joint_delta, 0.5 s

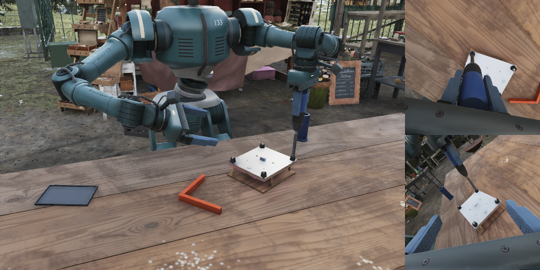R joints 59 51 -65 85 -39 60 -62, 503 -123 209, 0 95 -31, 94 -11 -32, 110. L joints 83 37 -72 92 -95 104 82, 496 174 221, 0 0 -100, 48 -88 0, 34. Torso joints 374. Base. Camera 1282 -423 557, -86 31 -41, 34 94 0

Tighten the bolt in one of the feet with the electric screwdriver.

R501500500499500500501500 L497499497502496497502466
